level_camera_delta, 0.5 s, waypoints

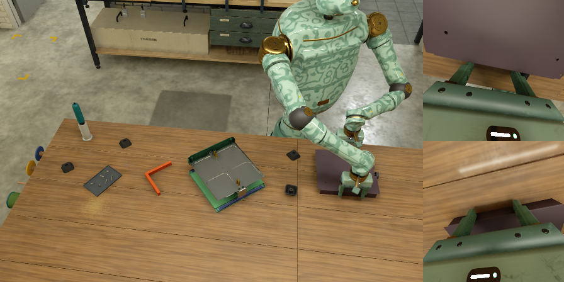R 544 1358 941, 2 100 -3, -99 2 13, 80. L 576 1359 1189, 2 100 1, -99 1 13, 79. Base. Camera 1385, -2 73 68, 100 3 0

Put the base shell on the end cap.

R502473509503500500499 L501472493498499500501 B500500500
